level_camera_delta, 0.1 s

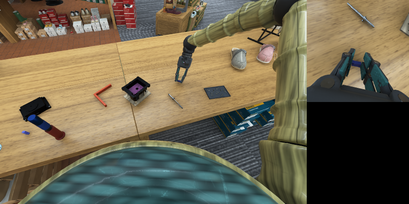R 181 616 646, -19 90 -40, -91 0 41, 27. Base. Camera 660, 0 81 59, 100 0 0

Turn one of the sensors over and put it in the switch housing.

R499504494526481490489 B500500500
